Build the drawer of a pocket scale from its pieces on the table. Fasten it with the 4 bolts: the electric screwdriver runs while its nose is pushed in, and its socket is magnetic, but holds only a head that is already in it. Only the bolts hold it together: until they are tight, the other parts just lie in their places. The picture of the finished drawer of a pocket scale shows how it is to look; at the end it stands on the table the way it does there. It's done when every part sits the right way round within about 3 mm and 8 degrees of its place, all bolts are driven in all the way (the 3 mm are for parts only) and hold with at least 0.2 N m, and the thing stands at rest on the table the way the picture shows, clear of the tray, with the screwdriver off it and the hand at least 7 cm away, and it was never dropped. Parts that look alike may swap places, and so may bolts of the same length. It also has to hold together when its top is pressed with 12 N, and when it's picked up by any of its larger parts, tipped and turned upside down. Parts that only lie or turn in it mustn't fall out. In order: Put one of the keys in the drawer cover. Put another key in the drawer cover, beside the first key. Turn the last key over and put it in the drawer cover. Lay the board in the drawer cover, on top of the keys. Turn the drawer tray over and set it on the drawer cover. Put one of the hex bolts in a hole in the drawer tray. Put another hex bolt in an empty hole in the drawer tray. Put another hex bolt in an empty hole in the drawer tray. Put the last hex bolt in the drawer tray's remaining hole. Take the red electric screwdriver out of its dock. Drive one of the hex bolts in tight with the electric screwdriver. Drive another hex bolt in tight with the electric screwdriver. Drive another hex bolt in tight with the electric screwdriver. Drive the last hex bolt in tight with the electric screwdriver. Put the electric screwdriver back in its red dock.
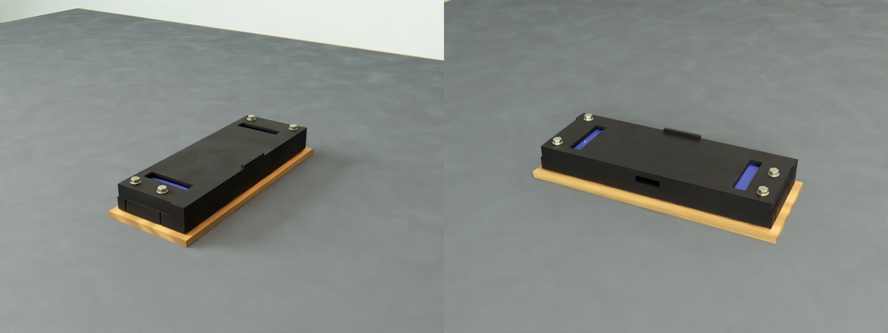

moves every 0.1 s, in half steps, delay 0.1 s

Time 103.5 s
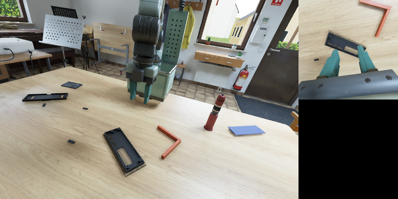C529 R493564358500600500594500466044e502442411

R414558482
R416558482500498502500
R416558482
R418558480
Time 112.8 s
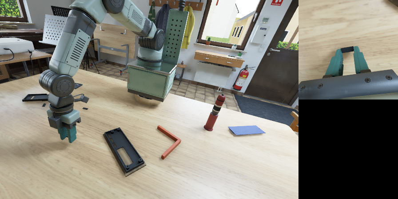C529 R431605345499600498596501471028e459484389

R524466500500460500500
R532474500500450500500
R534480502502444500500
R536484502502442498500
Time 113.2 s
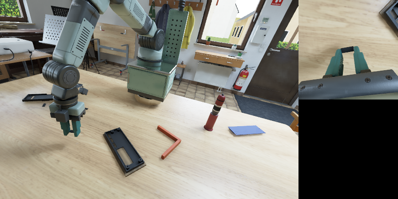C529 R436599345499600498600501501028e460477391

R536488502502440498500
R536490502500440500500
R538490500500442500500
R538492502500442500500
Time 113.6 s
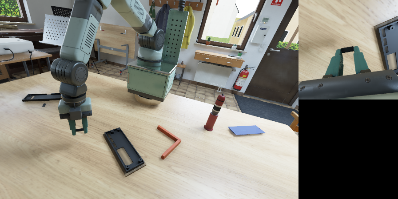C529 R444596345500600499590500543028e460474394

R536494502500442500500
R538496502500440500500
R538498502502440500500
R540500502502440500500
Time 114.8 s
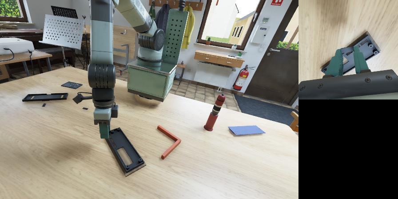C529 R468597346500600500484500599028e462472394

R534520502500444500500
R530524500500450500500
R522528500500462500500
R514528500500478500500
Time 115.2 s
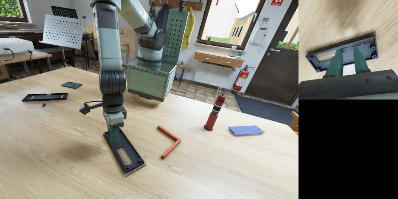C529 R474601346500600500449500586028e462475391

R508526500500490500500
R502520498498496500500
R500514500
R500508500500500500500
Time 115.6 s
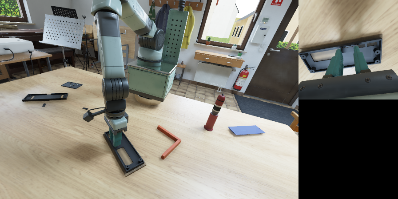C529 R476606346500600500442501582028e463479389

hold
hold
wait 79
R500500502
R502500504
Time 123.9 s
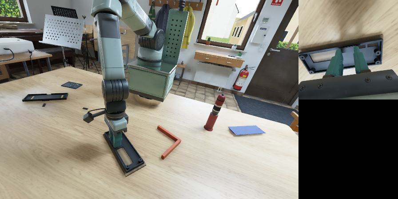C529 R476607346500600500442500582028e463480388

R504500506502500498500
R504502506
R502506504
R502510504
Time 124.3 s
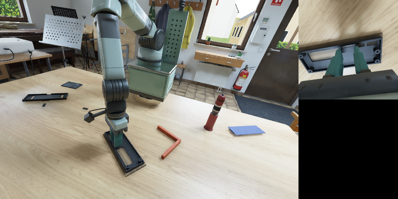C529 R477607347501600501442500582028e462480388

R502512502
R502514500
R502512500
R500508500
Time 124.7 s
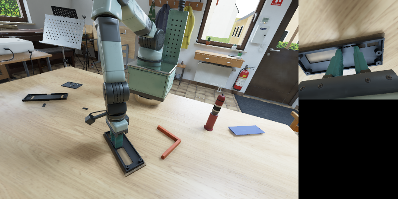C529 R477610347501600501442500582028e463481387

hold
hold
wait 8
R500502500500500500505
hold
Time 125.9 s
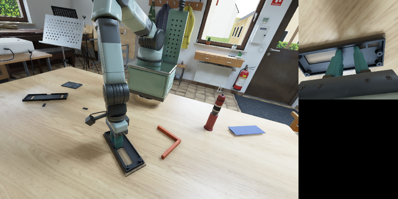C529 R477611347501600501442500582028e463482387

hold
hold
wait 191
R500498500
R500492500
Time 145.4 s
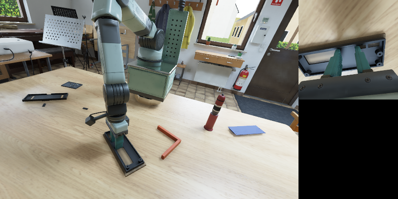C529 R477611347501600501442500582033e463482387

R498484500
R498472500
R496464502500504500511
R492456510500512500500
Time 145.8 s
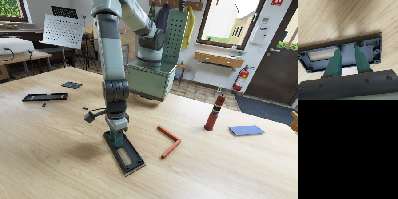C529 R477606347501600501442500582033e463480388

R484456522500524500500
R470462534500538500500
R458470546500550500500
R452480552500558500500
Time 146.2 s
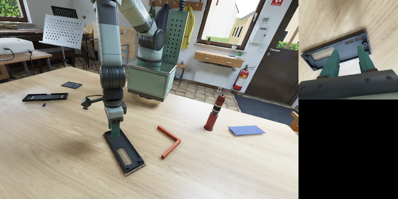C529 R472598353501600500461500592044e462471394

R448484556500562500500
R446490558500564502500
R446494558502564502500
R448498558502564500500
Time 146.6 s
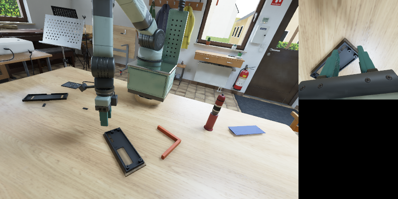C529 R461595364500600499505501600044e461464401

R448500556500564500500
R446502556500564502500
R448504556500562502500
R448506558500564500500
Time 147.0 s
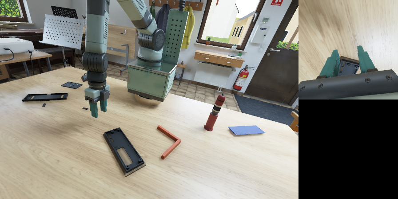C529 R450595376500600499549501587044e458461406

R446510558500564500500
R448512554502562500500
R448514554502564502500
R446518556500564502500
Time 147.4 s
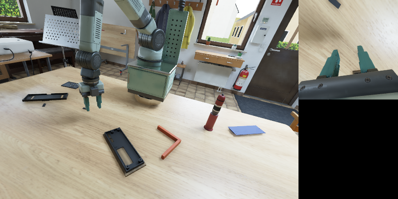C529 R439597388499600500583500556044e453461410

R448522556500562500500
R446524556500562500500
R448524554500562502500
R456524550500556502500
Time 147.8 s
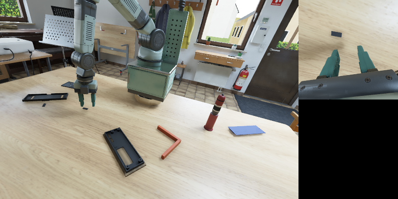C529 R428602400499600500599501514044e446464415

R466522542500546500500
R476518528500530500500
R484512516500518500500
hold
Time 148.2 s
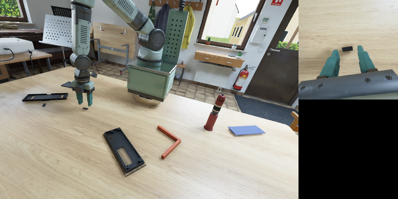C529 R422606408499600501599501484044e440468419

hold
hold
hold
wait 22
R500500500500500500491
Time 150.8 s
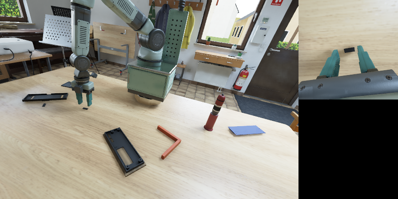C529 R421606408499600501598501482044e439469419

R500504500
R502510500
R502516500
R502520500
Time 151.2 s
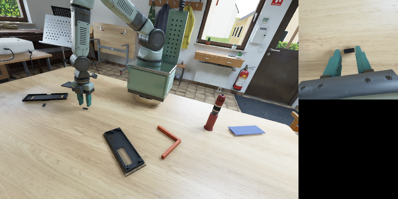C529 R422608408499600501598501482035e439469419

R502520500
R502518500
R500514502
R498510502
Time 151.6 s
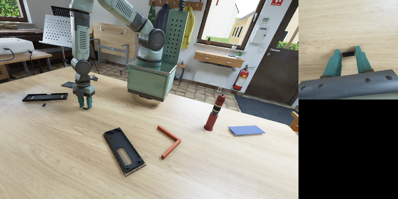C529 R422612408499600501598501482035e437473417

R500506502
R500502500
hold
R500500500500502500491
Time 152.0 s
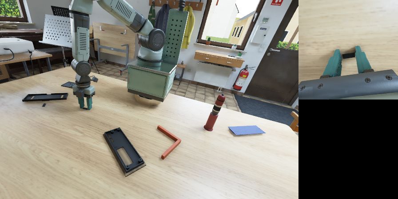C529 R422613409499600501598501482035e436474417

hold
hold
hold
hold
R500500500500500500497
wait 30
R500496500
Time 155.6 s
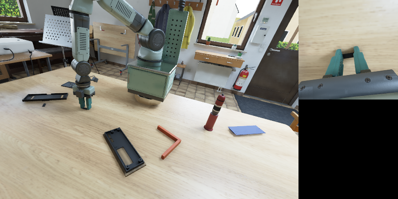C529 R422613409499600501598501481028e436474417

R500490500
R500480500
R502468498
R506458492500502500500
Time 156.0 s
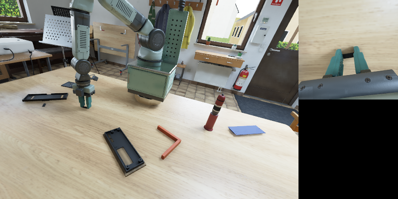C529 R422610409499600501598501481028e437472417

R514454484500506498500
R528458470500512498500
R540466456500518500500
R550472444500522500500
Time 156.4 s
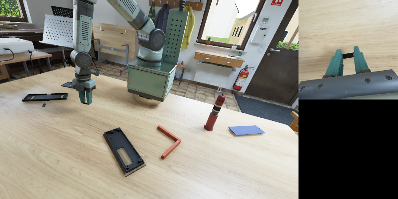C529 R426601404500600501597501475028e443465418

R556478440500524500500
R560482436500526500500
R564486434500528500500
R568492428498528500500
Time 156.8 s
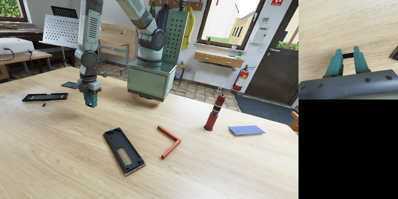C529 R438597391499600501591501458028e455461409

R572498426498530500500
R572502424500530498500
R570504426500530500500
R568506426500530500500
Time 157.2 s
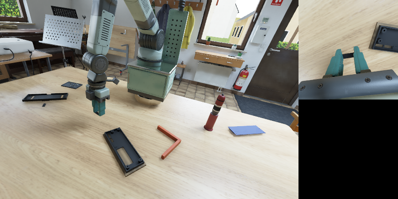C529 R452596375500600501580500440028e469461398

R568510428498528500500
R562516432498526500500
R556520440500524500500e564530462
R546524450500520500500
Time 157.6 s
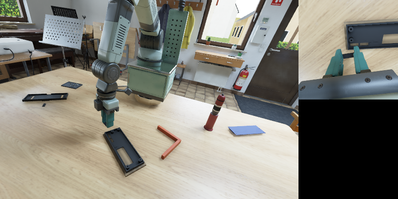C529 R466599361499600500566500425028e483465389

R534528460498514500500
R518528476498510500500
R510526488
R504520496
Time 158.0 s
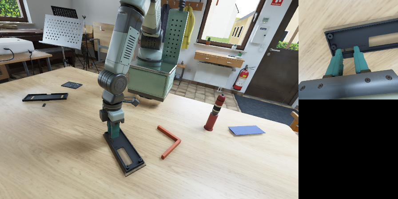C529 R472604354500600500558500419028e491471383

R500514500
R498506500
hold
hold
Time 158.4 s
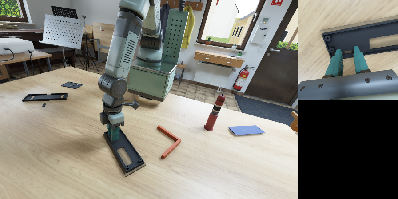C529 R472607354500600500558500419028e491474382

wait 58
R500502500
R502506500502500500500
R502512500
R500514498
R498514498
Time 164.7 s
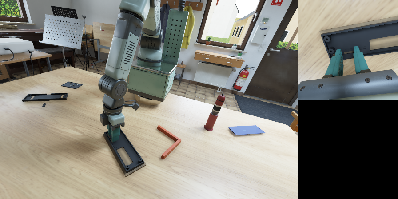C529 R473608354500600501558501419028e491475381

R500510500
R500506502
R500502500
R500502500
